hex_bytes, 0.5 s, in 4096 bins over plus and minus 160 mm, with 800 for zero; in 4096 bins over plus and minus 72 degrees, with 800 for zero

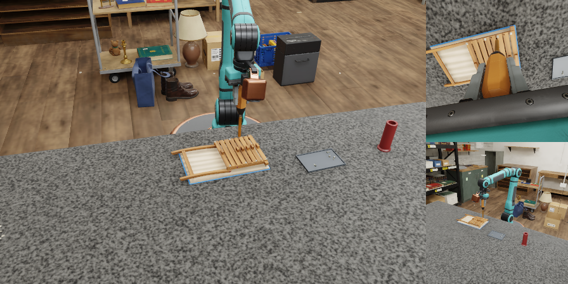R 100 657 1158, 0 100 0, 96 0 28, 31. Base. Camera 855, 0 58 81, 100 0 0

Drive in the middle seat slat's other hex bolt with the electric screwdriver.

83880B80B800800800CE6800800800
